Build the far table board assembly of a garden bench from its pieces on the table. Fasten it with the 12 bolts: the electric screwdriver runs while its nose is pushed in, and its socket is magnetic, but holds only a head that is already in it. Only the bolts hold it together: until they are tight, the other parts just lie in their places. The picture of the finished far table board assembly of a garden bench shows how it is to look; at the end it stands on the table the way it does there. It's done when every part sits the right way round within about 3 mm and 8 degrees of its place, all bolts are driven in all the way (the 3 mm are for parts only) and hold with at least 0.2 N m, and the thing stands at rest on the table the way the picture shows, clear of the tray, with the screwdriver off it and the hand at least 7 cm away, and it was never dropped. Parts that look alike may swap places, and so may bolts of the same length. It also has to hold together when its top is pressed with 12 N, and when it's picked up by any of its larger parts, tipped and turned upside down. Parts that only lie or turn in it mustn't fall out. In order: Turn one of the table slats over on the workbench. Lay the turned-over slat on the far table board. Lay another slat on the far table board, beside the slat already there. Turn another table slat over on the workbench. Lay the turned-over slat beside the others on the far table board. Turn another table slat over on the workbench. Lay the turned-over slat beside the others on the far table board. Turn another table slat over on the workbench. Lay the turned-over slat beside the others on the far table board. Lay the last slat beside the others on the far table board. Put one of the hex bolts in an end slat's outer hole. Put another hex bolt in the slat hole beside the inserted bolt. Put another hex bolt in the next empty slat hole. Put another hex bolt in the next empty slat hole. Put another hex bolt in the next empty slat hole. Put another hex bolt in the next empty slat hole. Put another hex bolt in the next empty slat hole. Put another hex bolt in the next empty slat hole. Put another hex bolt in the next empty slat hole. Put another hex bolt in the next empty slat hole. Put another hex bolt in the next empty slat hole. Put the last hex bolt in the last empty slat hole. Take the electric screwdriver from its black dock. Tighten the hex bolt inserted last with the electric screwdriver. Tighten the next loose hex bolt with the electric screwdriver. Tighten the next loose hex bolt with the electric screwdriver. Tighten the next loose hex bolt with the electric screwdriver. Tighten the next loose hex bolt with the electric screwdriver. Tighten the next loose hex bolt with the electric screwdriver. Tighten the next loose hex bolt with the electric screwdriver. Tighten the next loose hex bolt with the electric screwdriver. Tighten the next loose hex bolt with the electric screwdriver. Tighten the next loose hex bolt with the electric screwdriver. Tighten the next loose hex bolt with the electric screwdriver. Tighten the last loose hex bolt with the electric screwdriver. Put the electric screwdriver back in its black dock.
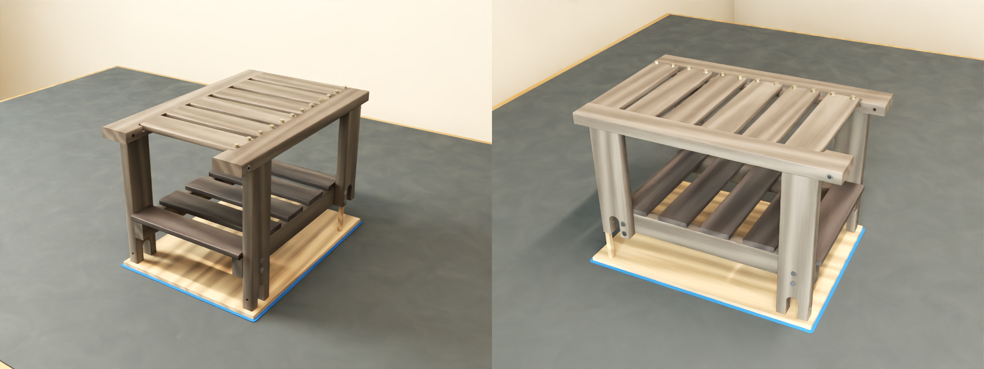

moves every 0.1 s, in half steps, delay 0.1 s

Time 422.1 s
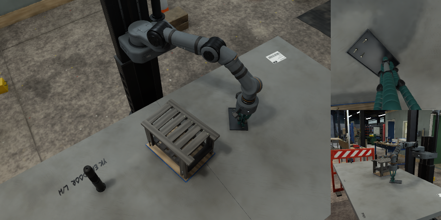C553 R580807451500600501600500493013e539701478

R493502499
R493502499
R494502501
hold
hold
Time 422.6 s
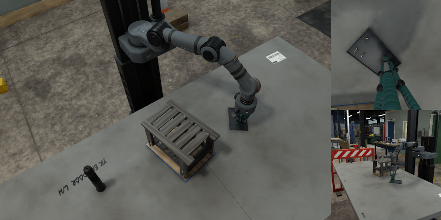C553 R578808451500600500600500493013e538700478

R499502502499500502495
hold
R500500500500500500500
hold
hold
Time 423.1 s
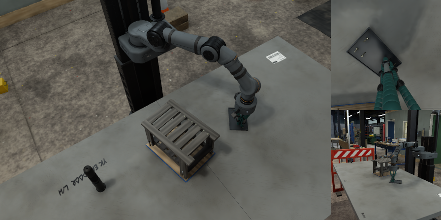C553 R578808451500600500600500493009e538700478

R500500500
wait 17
R497494500500502500500
R493476499501508496500
R483456499503518492500
R464434495507534485500
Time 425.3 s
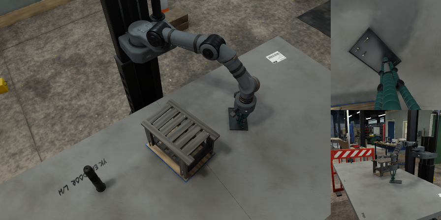C553 R577803451503600501599497486009e536693477

R451420492512550479500
R441414488516558477500
R439414488521560476500
R436416488526562477500
R436418488530562478500
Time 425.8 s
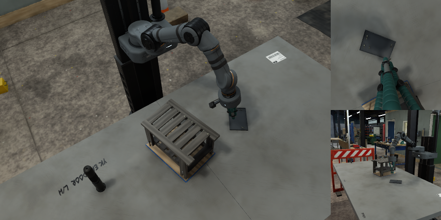C553 R562781448526596507577484438009e513666470

R435418490533560477500
R434420487536560477500
R434426487540558478500
R436434488544556479500
R437444487547556478500
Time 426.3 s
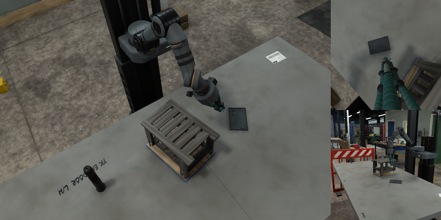C553 R544760445551585515529499404009e486653467

R437452487549554479500
R434462487552550482500
R433470489555548482500
R433480489556544483500
R434488487559542482500
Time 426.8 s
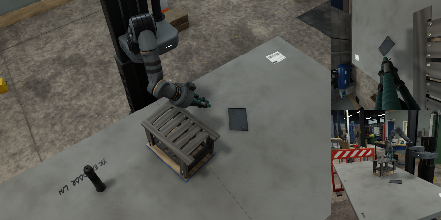C553 R526751442573565521487544411009e464654459

R434494487562538485500
R433496486564536486500
R433496486564532486500
R433496486565530487500
R434496487565526487500
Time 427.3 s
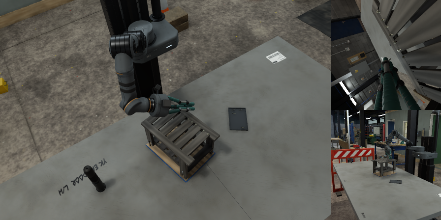C553 R508749438588540526473587458009e444668447

R440502489560520488500
R461514492542512492500
R481522495524506496500
R496518499
R499512502
